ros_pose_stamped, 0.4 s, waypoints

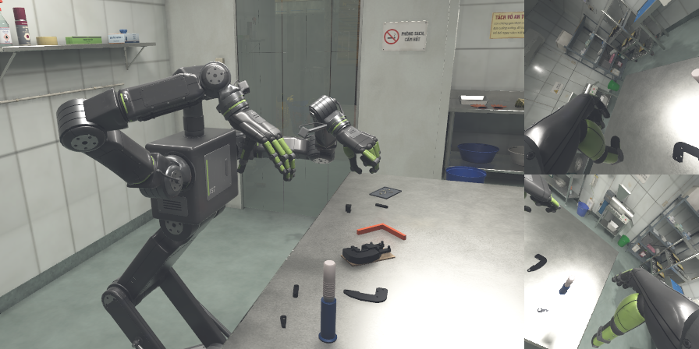R 386 -305 472, 0 0 -100, 100 0 0, 96, tips 15 -12 123, 21 106 124, 4 106 125, -13 107 122, -28 104 102. L 556 10 388, 35 13 -93, -77 60 -21, 22, tips 17 -21 109, 17 -73 106, 6 -43 73, -10 -40 65, -21 -39 59. Base. Camera 744 -1152 749, -38 88 -30, 92 39 -2
right_pose: {position: {x: 0.3862, y: -0.3051, z: 0.4719}, orientation: {x: 0.708, y: 0.707, z: -0.001, w: 0.000}}
right_gripper: {position: 0.0960}
right_thumb: {thumb_x: 0.0149, thumb_y: -0.0120, thumb_z: 0.1231}
right_index: {index_x: 0.0211, index_y: 0.1056, index_z: 0.1242}
right_middle: {middle_x: 0.0039, middle_y: 0.1062, middle_z: 0.1253}
right_ring: {ring_x: -0.0126, ring_y: 0.1067, ring_z: 0.1216}
right_little: {little_x: -0.0282, little_y: 0.1044, little_z: 0.1022}
left_pose: {position: {x: 0.5560, y: 0.0103, z: 0.3879}, orientation: {x: -0.448, y: 0.874, z: -0.023, w: 0.187}}
left_gripper: {position: 0.0217}
left_thumb: {thumb_x: 0.0165, thumb_y: -0.0212, thumb_z: 0.1089}
left_index: {index_x: 0.0167, index_y: -0.0725, index_z: 0.1063}
left_middle: {middle_x: 0.0062, middle_y: -0.0432, middle_z: 0.0733}
left_ring: {ring_x: -0.0097, ring_y: -0.0399, ring_z: 0.0651}
left_little: {little_x: -0.0211, little_y: -0.0390, little_z: 0.0588}
base: {forward: 0.0000, left: 0.0000, turn_left: 0.000}

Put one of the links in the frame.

right_pose: {position: {x: 0.3864, y: -0.3051, z: 0.4719}, orientation: {x: 0.708, y: 0.707, z: -0.001, w: 0.001}}
left_pose: {position: {x: 0.5387, y: -0.0059, z: 0.3555}, orientation: {x: -0.312, y: 0.925, z: -0.028, w: 0.214}}
left_gripper: {position: 0.0292}
left_thumb: {thumb_x: 0.0155, thumb_y: -0.0162, thumb_z: 0.1069}
left_index: {index_x: 0.0159, index_y: -0.0776, index_z: 0.1071}
left_middle: {middle_x: 0.0062, middle_y: -0.0433, middle_z: 0.0740}
left_ring: {ring_x: -0.0097, ring_y: -0.0401, ring_z: 0.0658}
left_little: {little_x: -0.0210, little_y: -0.0391, little_z: 0.0596}
base: {forward: 0.0001, left: 0.0000, turn_left: 0.000}
